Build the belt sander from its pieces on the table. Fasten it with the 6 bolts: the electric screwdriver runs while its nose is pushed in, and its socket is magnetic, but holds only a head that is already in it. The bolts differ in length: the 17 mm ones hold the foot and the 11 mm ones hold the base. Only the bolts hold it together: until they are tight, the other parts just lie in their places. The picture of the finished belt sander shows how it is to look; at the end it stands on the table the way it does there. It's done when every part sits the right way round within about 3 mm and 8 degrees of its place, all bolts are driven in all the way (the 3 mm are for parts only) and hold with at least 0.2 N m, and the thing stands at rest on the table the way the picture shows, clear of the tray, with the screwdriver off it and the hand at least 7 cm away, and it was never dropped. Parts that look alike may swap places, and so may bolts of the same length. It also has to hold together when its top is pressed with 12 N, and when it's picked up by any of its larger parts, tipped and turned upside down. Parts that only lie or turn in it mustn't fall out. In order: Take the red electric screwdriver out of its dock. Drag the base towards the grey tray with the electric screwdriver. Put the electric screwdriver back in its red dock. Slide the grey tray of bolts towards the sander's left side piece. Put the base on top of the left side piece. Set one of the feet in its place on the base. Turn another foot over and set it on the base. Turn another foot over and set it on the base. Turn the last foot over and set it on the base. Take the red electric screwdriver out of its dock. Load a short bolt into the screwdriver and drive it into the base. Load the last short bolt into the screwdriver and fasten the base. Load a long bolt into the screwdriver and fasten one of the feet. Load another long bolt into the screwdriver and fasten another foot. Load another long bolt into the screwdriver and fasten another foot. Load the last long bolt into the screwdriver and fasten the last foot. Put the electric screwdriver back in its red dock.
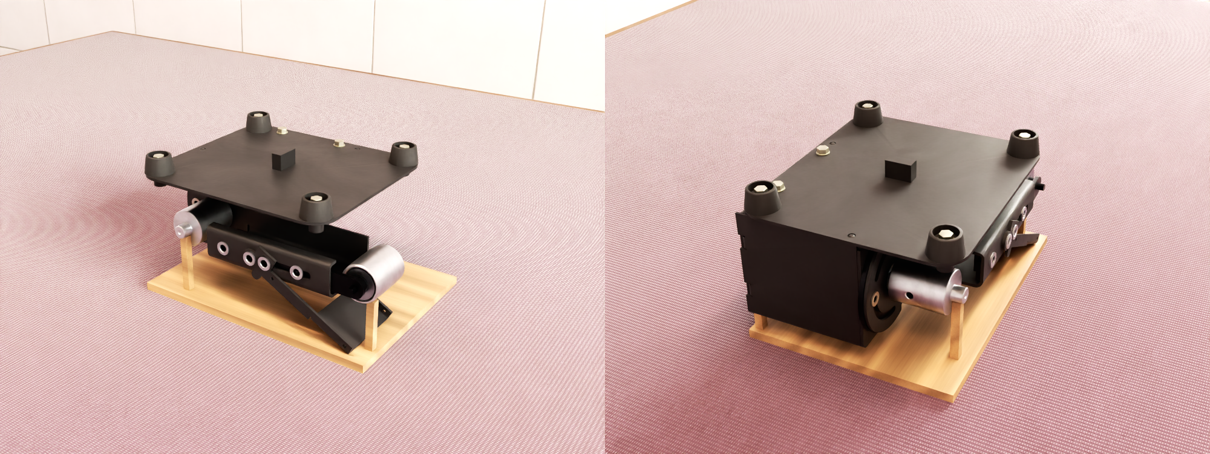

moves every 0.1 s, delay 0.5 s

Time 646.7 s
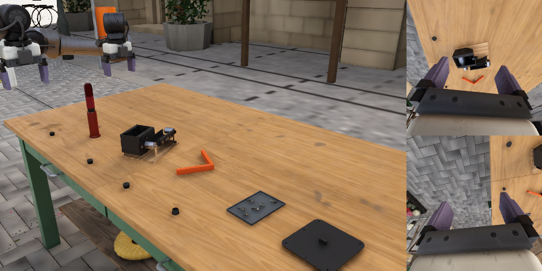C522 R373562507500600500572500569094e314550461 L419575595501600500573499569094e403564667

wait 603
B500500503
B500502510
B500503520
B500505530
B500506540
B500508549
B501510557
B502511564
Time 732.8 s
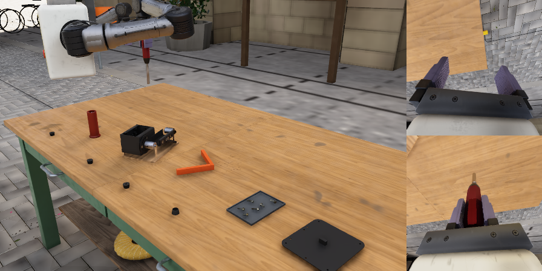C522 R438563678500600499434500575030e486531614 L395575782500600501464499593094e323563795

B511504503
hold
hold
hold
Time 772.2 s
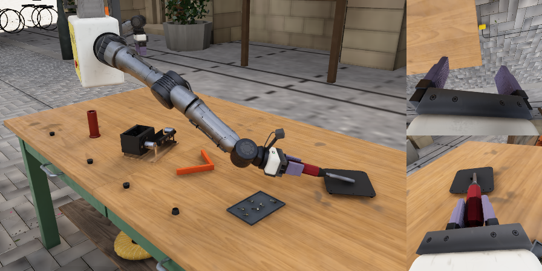C522 R574630502596527499499500400030e471578545 L407593799500600501461499592094e332581807

R499498508
hold
hold
hold
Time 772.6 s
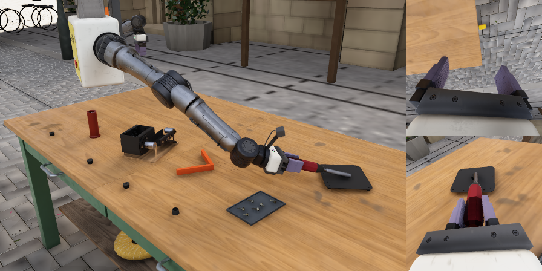C522 R575630509596527512512500401032e472578546 L407593799500600501461499592094e332581807

hold
hold
R500499501
hold
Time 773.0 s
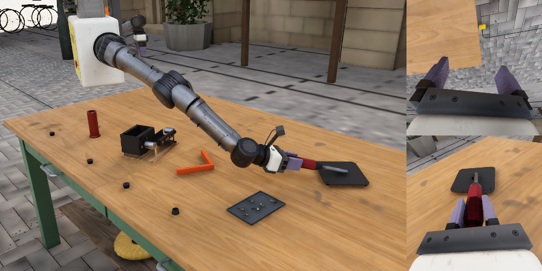C522 R575630511595527516517500401032e472578546 L407593799500600501461499592094e332581807

Re497505499
hold
Re495506497
hold
hold
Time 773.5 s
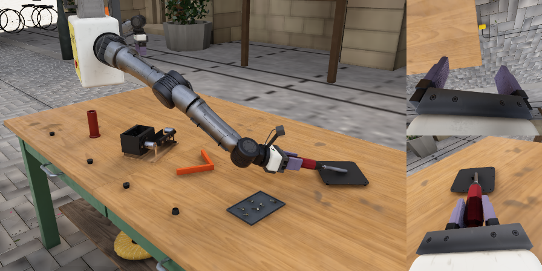C522 R574630511595527516517500401032e472578546 L406593799500600501461499592094e332581807

R500499500
R500499499
R501499496
R501500494
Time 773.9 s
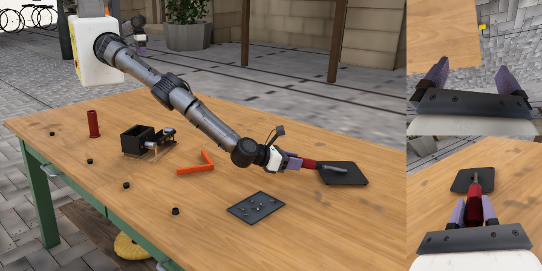C522 R575630511595527516517500401031e471580545 L407593799500600501461499592094e332581807

R502500494
R501499496e511528523
hold
hold
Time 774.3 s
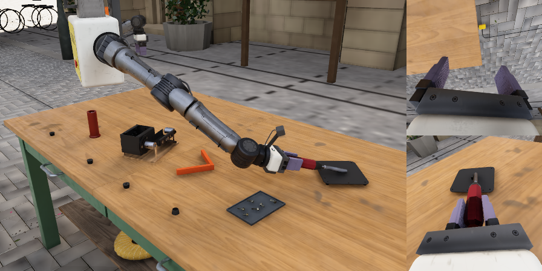C522 R575630510595527517518500402030e472581547 L406593799500600501461499592094e332581807

R500498498e498495495
hold
hold
hold
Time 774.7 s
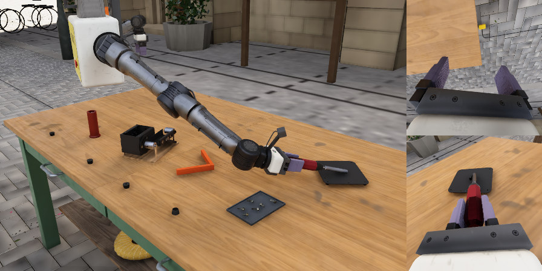C522 R575630509595526518518500402030e475590554 L407593800500600501461499592094e332581807

hold
hold
hold
hold
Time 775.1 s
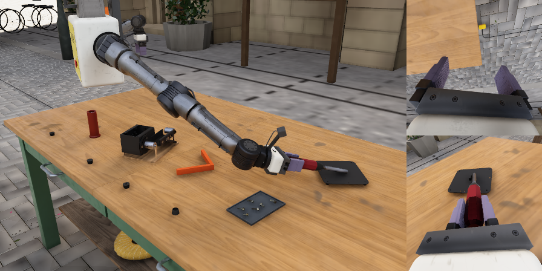C522 R575630508595527518518500402030e475589553 L406593799500600501461499592094e332581807

hold
hold
hold
hold
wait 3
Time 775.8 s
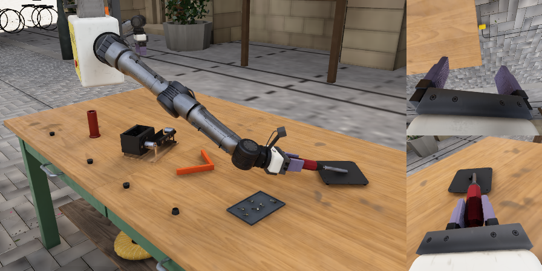C522 R575630508595527518518500402030e475589553 L406593800500600501461499592094e332581807

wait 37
R500500500
R500500501500500499500e497496494
R500500504500499499500e494489488
R500500508500498499500
R498499513500496499500
R497498520501493500500
R495498525501491500500
R495499526502491500500
R494500526502490500500
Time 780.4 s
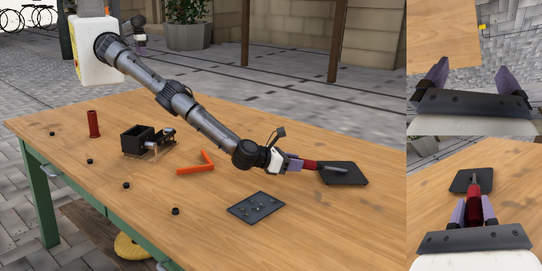C522 R575630510595526517518499402030e473585549 L407593799500600501461499592094e332581807

R494500525502489500500
R494500524501490500500
R495499521501491500500
R495499517502492499500
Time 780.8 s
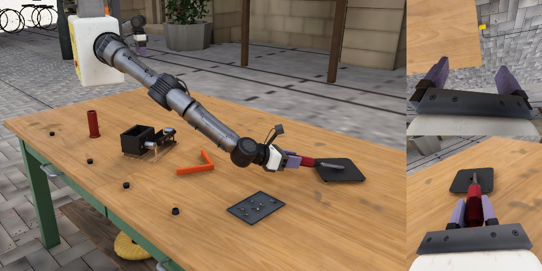C522 R574630516594526521522499403031e468578543 L407593799500600501461499592094e332581807

R497499511
R499500506501497500500
hold
hold
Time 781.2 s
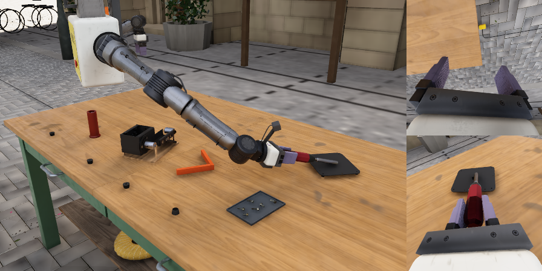C522 R572630524592526530531499405032e466575540 L407593799500600501461499592094e332581807

hold
hold
hold
R499499500
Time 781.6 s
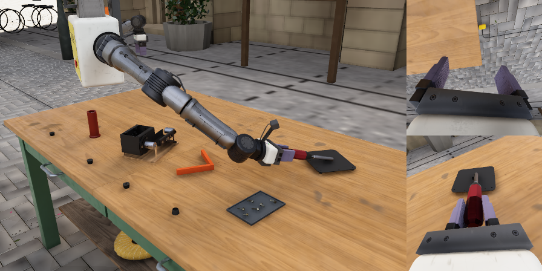C522 R572630527591526532533500406032e465574540 L407593799500600501461499592094e332581807

R500500498
R501500496
R502500495
R502499495
R502499495
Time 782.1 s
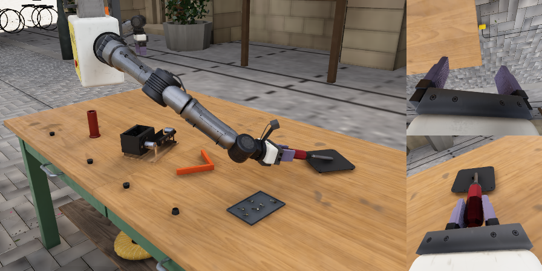C522 R572630527591526533534500406032e465574540 L407593799500600501461499592094e332581807

R501499496
R501500497
hold
hold
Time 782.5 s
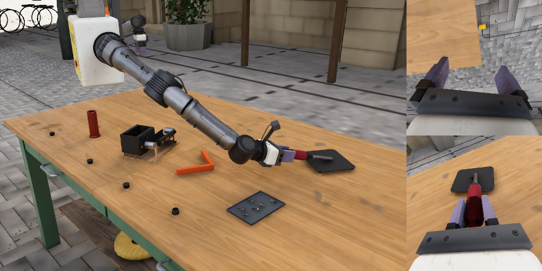C522 R572630525591526534535500406031e467576541 L407593799500600501461499592094e332581807

hold
hold
hold
hold
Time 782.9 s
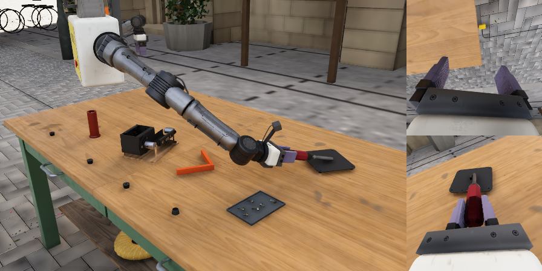C522 R572630524590526534536500407030e468577542 L406593800500600501461499592094e332581807

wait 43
R501499499
R501498497
R502495496
R502490495
R502483496
R501478497
R500474499
